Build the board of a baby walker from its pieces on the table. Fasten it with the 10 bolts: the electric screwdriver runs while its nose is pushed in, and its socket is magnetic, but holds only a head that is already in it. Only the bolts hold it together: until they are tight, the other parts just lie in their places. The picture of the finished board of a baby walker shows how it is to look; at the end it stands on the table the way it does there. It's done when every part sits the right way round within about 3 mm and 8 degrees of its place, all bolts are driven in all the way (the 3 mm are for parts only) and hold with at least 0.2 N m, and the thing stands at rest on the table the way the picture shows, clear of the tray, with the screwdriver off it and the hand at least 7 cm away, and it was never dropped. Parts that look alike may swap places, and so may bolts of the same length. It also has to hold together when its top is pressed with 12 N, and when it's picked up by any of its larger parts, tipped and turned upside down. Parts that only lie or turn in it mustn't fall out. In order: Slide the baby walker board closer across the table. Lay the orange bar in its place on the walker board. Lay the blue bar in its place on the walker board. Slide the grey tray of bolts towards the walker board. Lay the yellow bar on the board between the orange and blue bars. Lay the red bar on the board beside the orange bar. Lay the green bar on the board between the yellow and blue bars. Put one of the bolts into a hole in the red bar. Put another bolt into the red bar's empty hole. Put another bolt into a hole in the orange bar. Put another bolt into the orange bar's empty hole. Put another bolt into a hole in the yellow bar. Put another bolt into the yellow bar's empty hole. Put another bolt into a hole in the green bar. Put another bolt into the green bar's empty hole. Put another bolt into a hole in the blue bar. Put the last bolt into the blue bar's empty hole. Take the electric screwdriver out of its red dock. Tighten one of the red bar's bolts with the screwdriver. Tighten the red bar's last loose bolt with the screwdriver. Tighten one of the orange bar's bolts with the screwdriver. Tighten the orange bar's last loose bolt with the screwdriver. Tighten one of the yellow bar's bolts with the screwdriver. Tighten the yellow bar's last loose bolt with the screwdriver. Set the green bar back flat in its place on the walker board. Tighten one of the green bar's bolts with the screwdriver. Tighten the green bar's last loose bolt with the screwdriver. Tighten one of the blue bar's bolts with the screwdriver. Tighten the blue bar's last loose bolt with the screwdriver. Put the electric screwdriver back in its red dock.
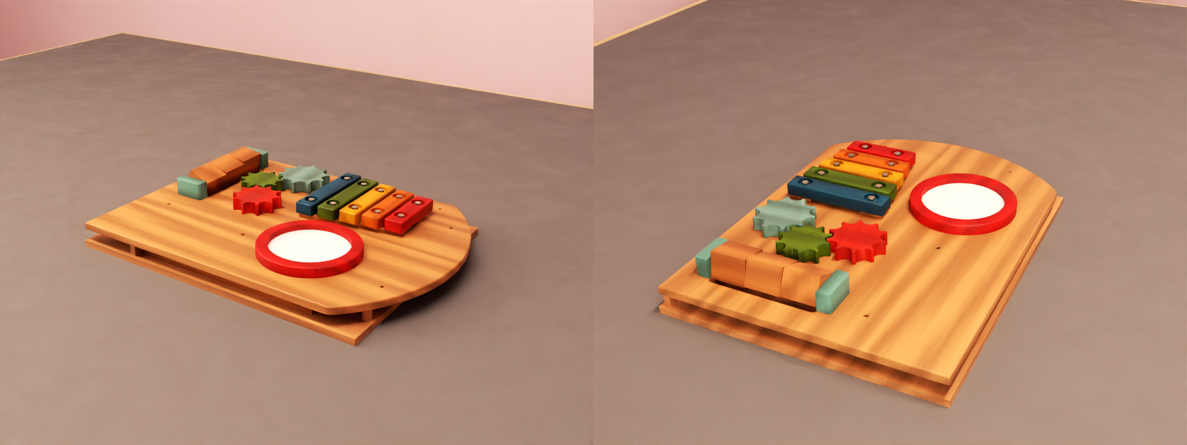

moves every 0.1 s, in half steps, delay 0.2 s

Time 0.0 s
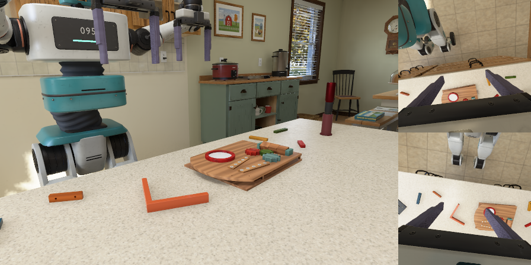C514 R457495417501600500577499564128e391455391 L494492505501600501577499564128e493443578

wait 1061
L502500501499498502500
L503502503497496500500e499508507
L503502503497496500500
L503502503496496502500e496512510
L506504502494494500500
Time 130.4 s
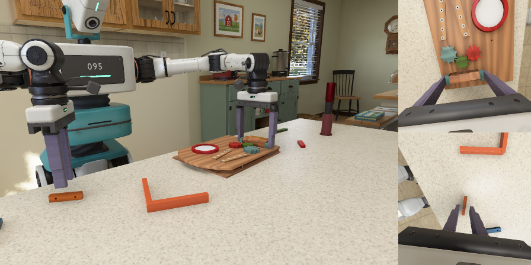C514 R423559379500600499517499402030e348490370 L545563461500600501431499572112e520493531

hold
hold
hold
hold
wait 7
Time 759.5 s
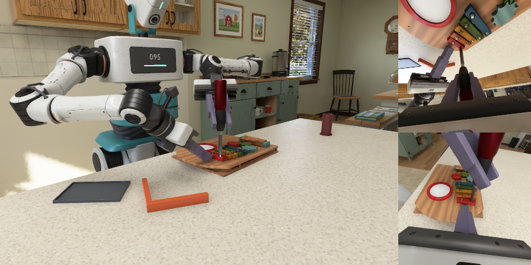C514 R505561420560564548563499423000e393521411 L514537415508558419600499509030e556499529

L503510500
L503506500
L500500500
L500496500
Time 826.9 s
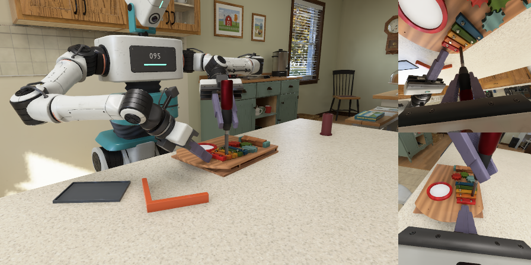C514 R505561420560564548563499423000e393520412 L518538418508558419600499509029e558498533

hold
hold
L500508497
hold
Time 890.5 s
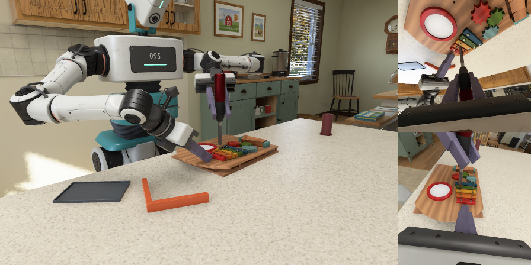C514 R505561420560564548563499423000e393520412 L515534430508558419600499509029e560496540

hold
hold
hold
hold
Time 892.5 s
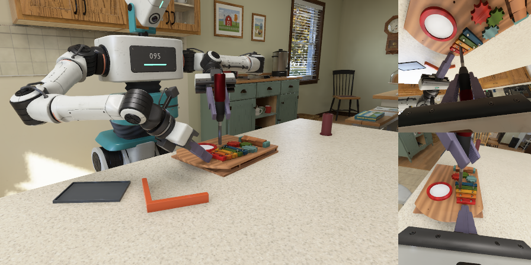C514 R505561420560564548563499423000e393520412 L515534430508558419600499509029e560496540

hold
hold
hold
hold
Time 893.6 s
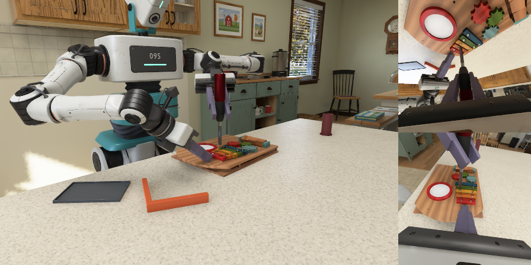C514 R505561420560564548563499423000e393520412 L515534430508558419600499509029e560496540

hold
hold
hold
hold
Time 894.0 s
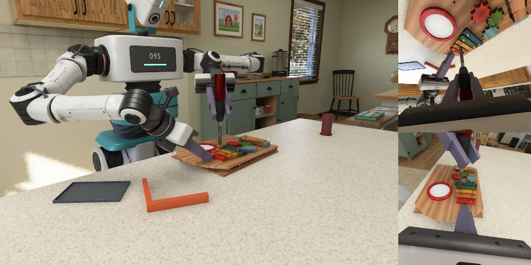C514 R505561420560564548563499423000e393520412 L515534430508558419600499509029e560496540

hold
hold
hold
hold
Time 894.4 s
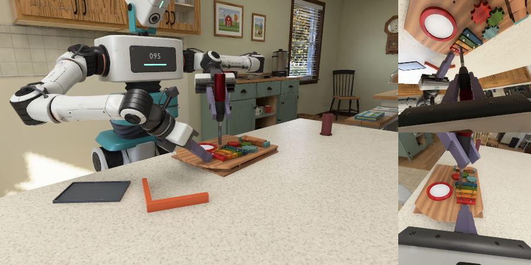C514 R505561420560564548563499423000e393520412 L515534430508558419600499509029e560496540

hold
hold
hold
hold
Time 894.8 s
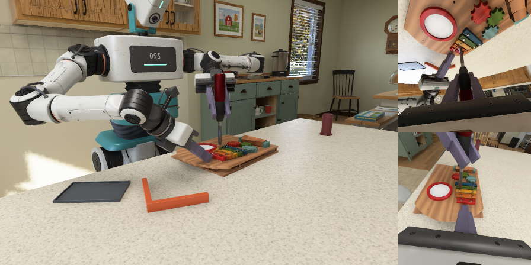C514 R505561420560564548563499423000e393520412 L515534430508558419600499509029e560496540

hold
hold
hold
hold
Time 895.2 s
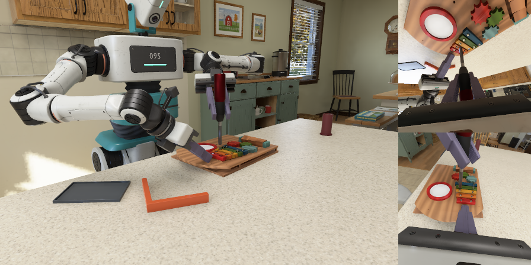C514 R505561420560564548563499423000e393520412 L515534430508558419600499509029e560496540

hold
hold
hold
hold
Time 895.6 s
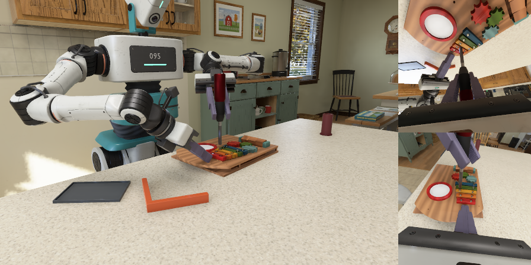C514 R505561420560564548563499423000e393520412 L515534430508558419600499509029e560496540

hold
hold
hold
hold
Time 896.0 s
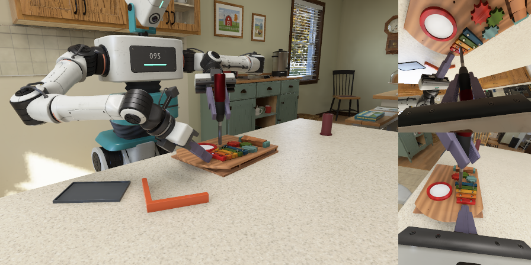C514 R505561420560564548563499423000e393520412 L515534430508558419600499509029e560496540

hold
hold
hold
hold
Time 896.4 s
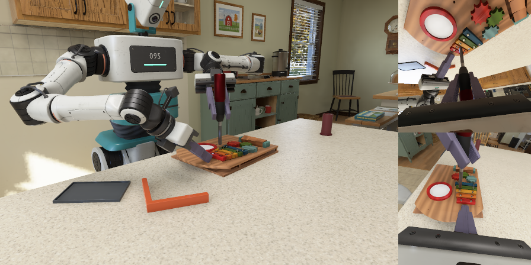C514 R505561420560564548563499423000e393520412 L515534430508558419600499509029e560496540

hold
hold
hold
hold
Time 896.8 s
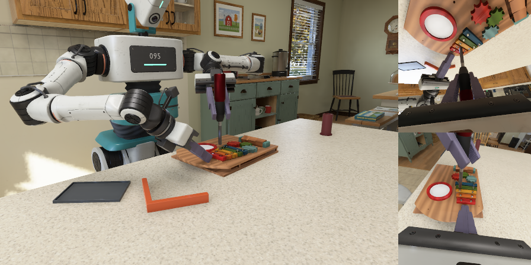C514 R505561420560564548563499423000e393520412 L515534430508558419600499509029e560496540

hold
hold
hold
hold
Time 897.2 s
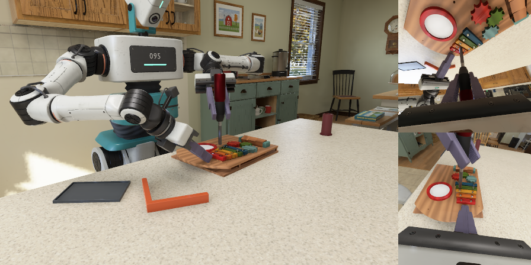C514 R505561420560564548563499423000e393520412 L515534430508558419600499509029e560496540

hold
hold
hold
hold
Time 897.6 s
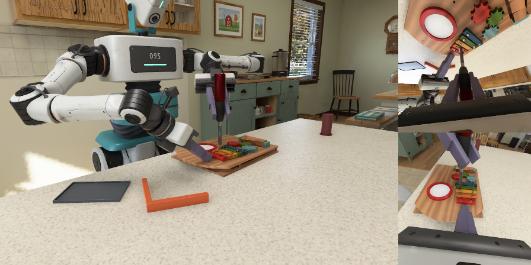C514 R505561420560564548563499423000e393520412 L515534430508558419600499509029e560496540

hold
hold
hold
hold
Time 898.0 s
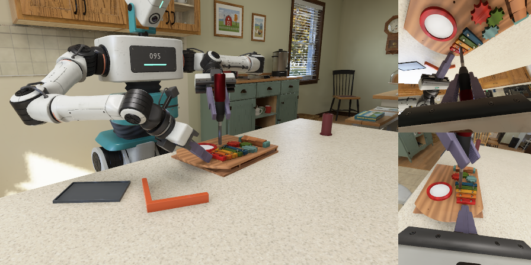C514 R505561420560564548563499423000e393520412 L515534430508558419600499509029e560496540

hold
hold
hold
hold
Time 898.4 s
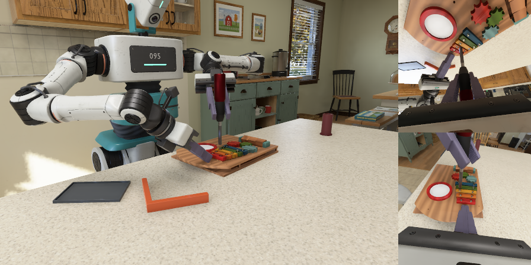C514 R505561420560564548563499423000e393520412 L515534430508558419600499509029e560496540

hold
hold
hold
hold
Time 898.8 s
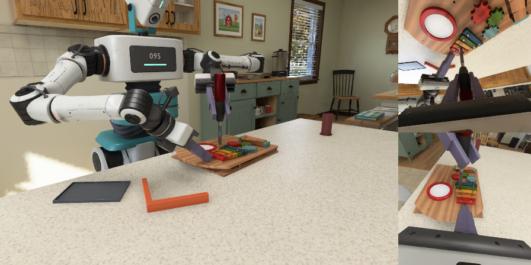C514 R505561420560564548563499423000e393520412 L515534430508558419600499509029e560496540

hold
hold
hold
hold
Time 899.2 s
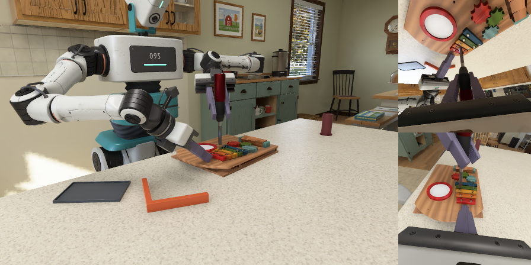C514 R505561420560564548563499423000e393520412 L515534430508558419600499509029e560496540

hold
hold
hold
hold
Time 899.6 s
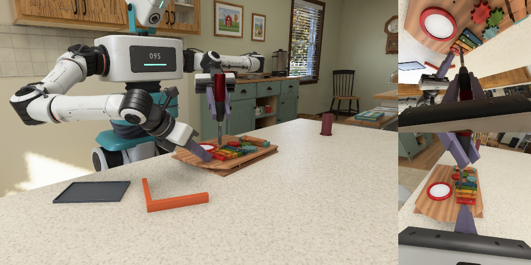C514 R505561420560564548563499423000e393520412 L515534430508558419600499509029e560496540

hold
hold
hold
hold
hold
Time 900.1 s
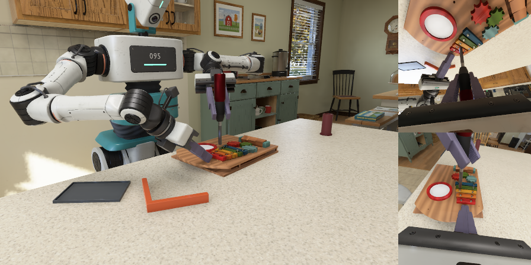C514 R505561420560564548563499423000e393520412 L515534430508558419600499509029e560496540

hold
hold
hold
hold
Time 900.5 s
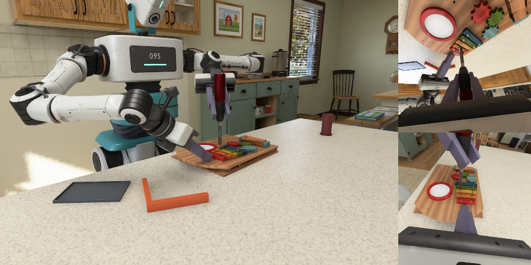C514 R505561420560564548563499423000e393520412 L515534430508558419600499509029e560496540

hold
hold
hold
hold
hold
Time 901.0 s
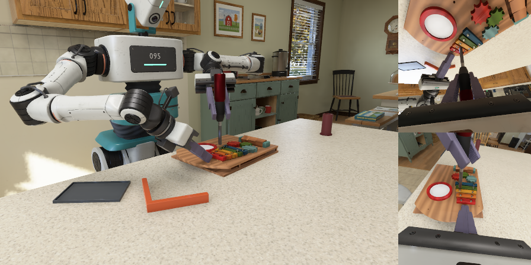C514 R505561420560564548563499423000e393520412 L515534430508558419600499509029e560496540

hold
hold
hold
hold
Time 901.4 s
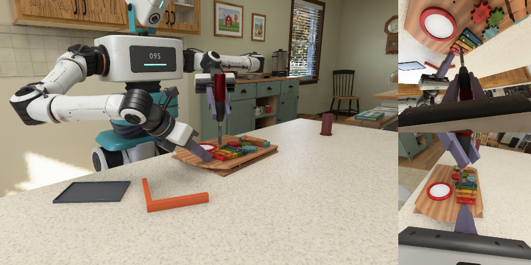C514 R505561420560564548563499423000e393520412 L515534430508558419600499509029e560496540

hold
hold
hold
hold
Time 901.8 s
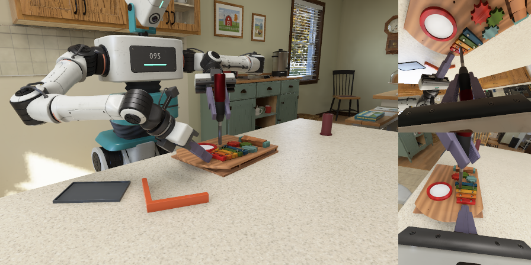C514 R505561420560564548563499423000e393520412 L515534430508558419600499509029e560496540

hold
hold
hold
hold
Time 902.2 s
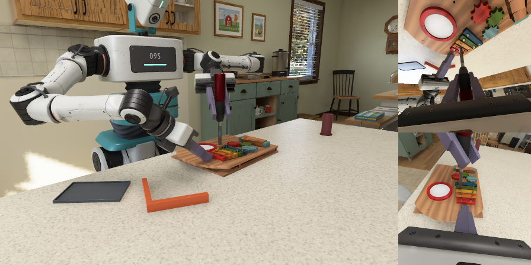C514 R505561420560564548563499423000e393520412 L515534430508558419600499509029e560496540

hold
hold
hold
hold
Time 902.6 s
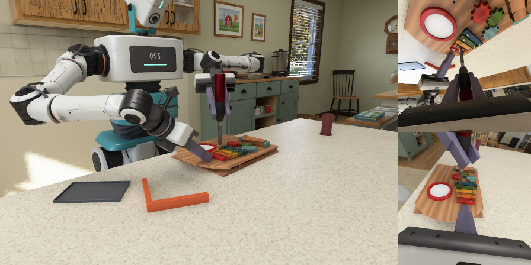C514 R505561420560564548563499423000e393520412 L515534430508558419600499509029e560496540

hold
hold
hold
hold
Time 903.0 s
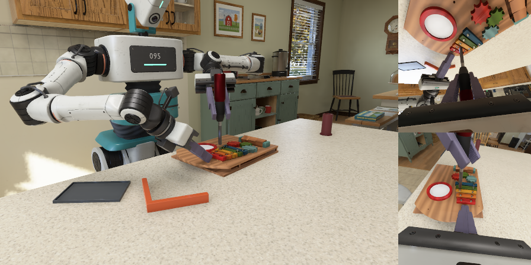C514 R505561420560564548563499423000e393520412 L515534430508558419600499509029e560496540

hold
hold
hold
hold
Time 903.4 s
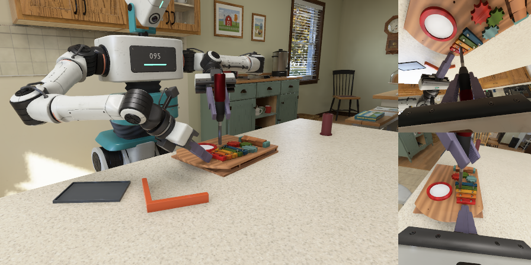C514 R505561420560564548563499423000e393520412 L515534430508558419600499509029e560496540

hold
hold
hold
hold
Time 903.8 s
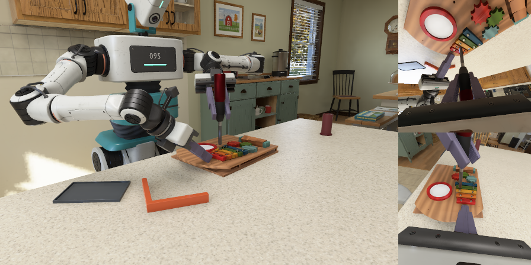C514 R505561420560564548563499423000e393520412 L515534430508558419600499509029e560496540

hold
hold
hold
hold
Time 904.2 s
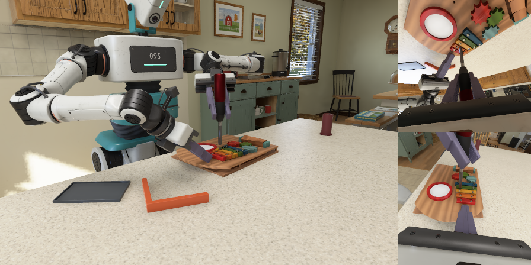C514 R505561420560564548563499423000e393520412 L515534430508558419600499509029e560496540

hold
hold
hold
hold
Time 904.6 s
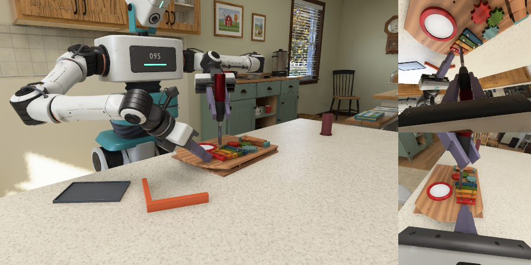C514 R505561420560564548563499423000e393520412 L515534430508558419600499509029e560496540

hold
hold
hold
hold
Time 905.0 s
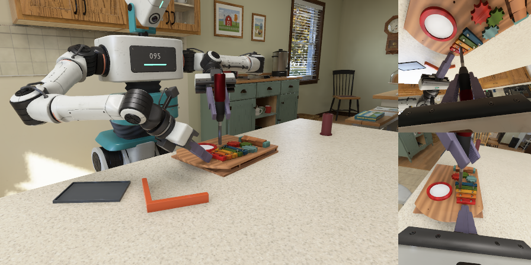C514 R505561420560564548563499423000e393520412 L515534430508558419600499509029e560496540

hold
hold
hold
hold
hold
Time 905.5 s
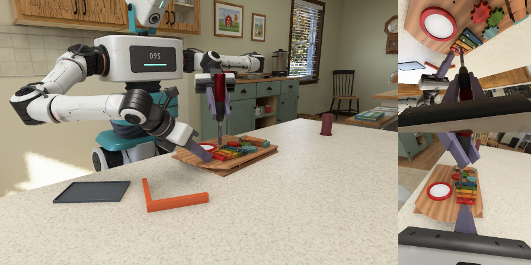C514 R505561420560564548563499423000e393520412 L515534430508558419600499509029e560496540

hold
hold
hold
hold
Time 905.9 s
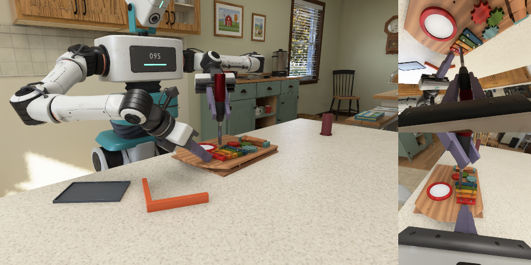C514 R505561420560564548563499423000e393520412 L515534430508558419600499509029e560496540

hold
hold
hold
hold
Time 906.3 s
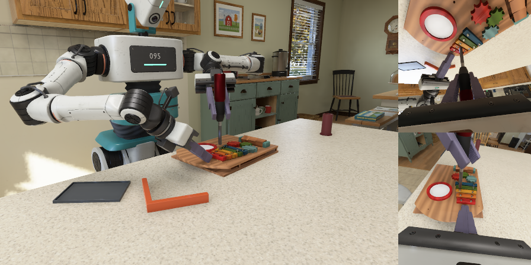C514 R505561420560564548563499423000e393520412 L515534430508558419600499509029e560496540

hold
hold
hold
hold
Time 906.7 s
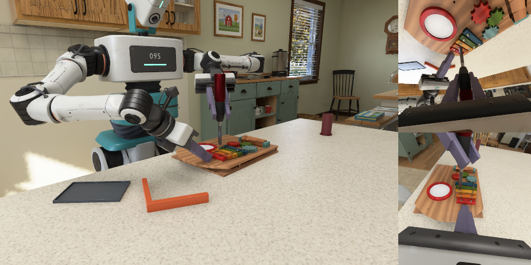C514 R505561420560564548563499423000e393520412 L515534430508558419600499509029e560496540

hold
L502504501
L502508501
L500510503
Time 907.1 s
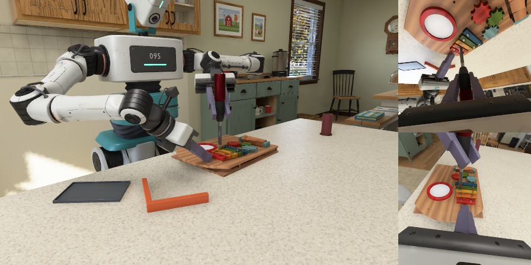C514 R505561420560564548563499423000e393520412 L515534430508558419600499509029e560496540

L500508500
L500506500
L500504500
L500504500
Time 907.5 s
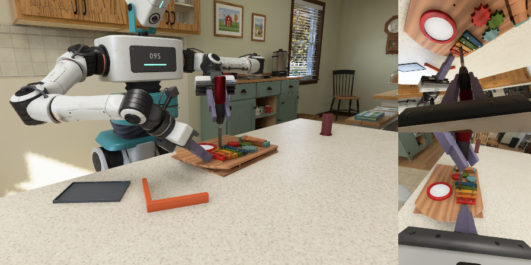C514 R505561420560564548563499423000e393520412 L515536430508558419600499509029e560498540

hold
L501502498
L501504498
L501506498
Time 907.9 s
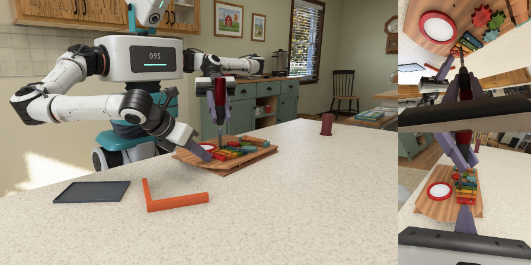C514 R505561420560564548563499423000e393520412 L515536430508558419600499509029e560498540

L501508498
hold
L501508498
L500508497
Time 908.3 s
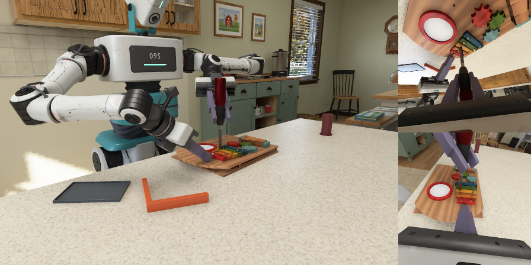C514 R505561420560564548563499423000e393520412 L515537430508558419600499509029e560498540

hold
L501508498
hold
hold
